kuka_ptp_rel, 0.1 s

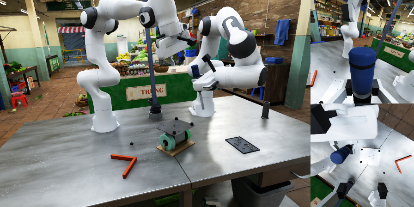R joints -3 -11 37 114 21 68 -2, 470 0 451, 0 26 -97, 50 -84 -22, 56. L joints 7 22 5 102 53 121 -125, 472 92 359, -84 -53 -12, -55 81 20, 31. Camera 1300 -319 541, -92 23 -31, 25 97 -5

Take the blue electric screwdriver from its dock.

L: PTP_REL {A1 1.01, A2 0.98, A3 0.84, A4 -1.49, A5 0.56, A6 -0.71, A7 1.56}
L: GRIP(0.2)
